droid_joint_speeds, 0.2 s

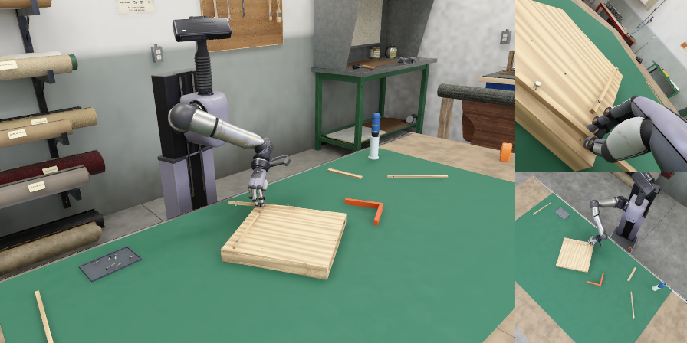R joints 115 44 47 108 -112 -89 141, 502 -247 51, 10 -5 -99, 23 -97 7, 5, tips 13 29 104, 21 45 106, 5 47 105, -8 34 52. Torso joints 664. Base. Camera 1247 -1236 654, -56 74 -37, 81 59 -4

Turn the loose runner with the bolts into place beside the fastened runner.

[0.06, 0.02, 0.01, 0.03, 0.03, -0.03, -0.03, 1.00, -0.004, 0.005, -0.001, 0.000, 0.000, 0.000, 0.000, 0.000, 0.000, 0.000, 0.000, 0.000, 0.000, 0.000, 0.000, 0.00]
